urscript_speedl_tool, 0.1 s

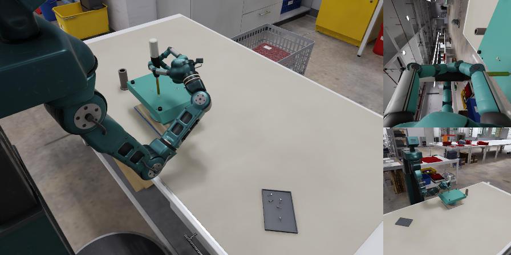R -116 532 955, -75 5 66, -29 87 -39, 15, tips 0 -7 143, 7 4 144, -28 16 153. Base. Camera 813, 0 67 74, 100 -1 0

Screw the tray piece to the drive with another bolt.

speedl(in_tool([0.007, 0.009, -0.001, 0.00, 0.00, 0.00]), a=5)
rq_move(255)
set_thumb([0.000, 0.000, 0.000])
set_index([0.000, 0.000, 0.000])
set_middle([0.000, 0.000, 0.000])
set_base([0.000, 0.000, 0.00])
